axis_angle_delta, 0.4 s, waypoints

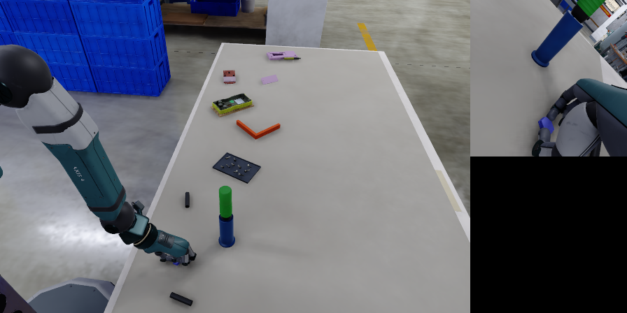R 95 -511 757, 0 0 -100, 4 -100 0, 7, tips 18 30 107, 18 61 108, 6 44 66. Base. Camera -341 -731 1551, 74 10 -66, 14 -99 0

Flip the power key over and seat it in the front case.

position: -0.1 0.2 1.3; rotation: -0.07 0.56 0.82 6.6; gripper: 0.0; thumb: 0.0 0.5 -0.3; index: 0.1 -0.7 -0.3; middle: 0.0 0.1 -0.3
base: 0.0 0.0 0.0
